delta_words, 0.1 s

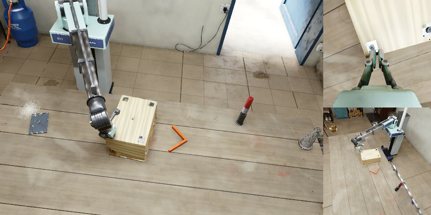R -154 1163 803, 13 95 30, 90 1 -43, 6. Base. Camera 1339, 6 75 65, 100 -8 0

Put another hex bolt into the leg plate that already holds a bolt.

R left 1 down 2 near 1 close 6
